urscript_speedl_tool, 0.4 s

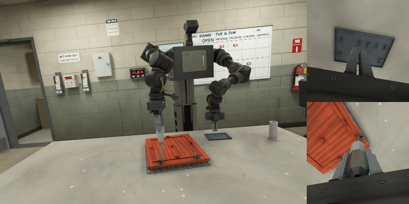R 10 213 617, 1 100 0, -27 0 -96, 34. L 383 377 925, 0 100 0, 100 0 -10, 6. Base. Camera 428, -1 16 99, 100 9 0

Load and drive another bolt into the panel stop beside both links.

speedl(in_tool([0.000, -0.001, 0.008, 0.00, 0.00, 0.00]), a=5) # right
rq_move(199) # right
speedl(in_tool([0.000, 0.000, 0.000, 0.00, 0.00, 0.00]), a=5) # left
rq_move(236) # left
set_base([0.000, 0.000, 0.000])
